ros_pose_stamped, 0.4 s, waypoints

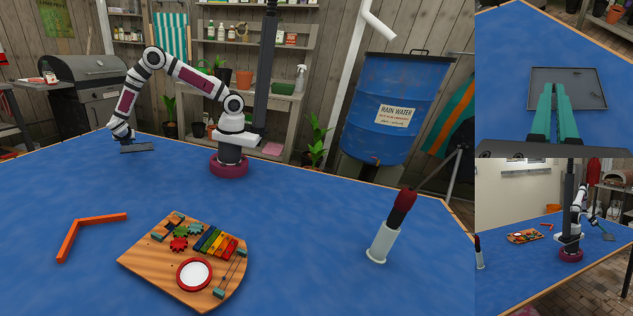R 60 -483 46, -62 -48 -62, -62 79 0, 6. Camera 786 292 485, -85 -28 -46, -34 94 7
pose: {position: {x: 0.0596, y: -0.4828, z: 0.0465}, orientation: {x: 0.293, y: -0.850, z: 0.142, w: 0.414}}
gripper: {position: 0.0060}

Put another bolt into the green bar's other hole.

pose: {position: {x: 0.1768, y: -0.3764, z: 0.0703}, orientation: {x: 0.346, y: -0.890, z: 0.082, w: 0.284}}
gripper: {position: 0.0000}
